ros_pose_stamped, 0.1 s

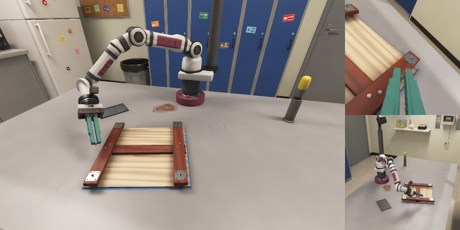R 548 -214 86, 66 56 -50, 74 -62 27, 6. Camera 867 158 434, -81 -26 -52, -29 96 -2
pose: {position: {x: 0.5475, y: -0.2136, z: 0.0865}, orientation: {x: -0.754, y: -0.425, z: -0.492, w: 0.097}}
gripper: {position: 0.0061}

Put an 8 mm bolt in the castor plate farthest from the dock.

pose: {position: {x: 0.5756, y: -0.2071, z: 0.0832}, orientation: {x: -0.814, y: -0.301, z: -0.487, w: 0.098}}
gripper: {position: 0.0000}
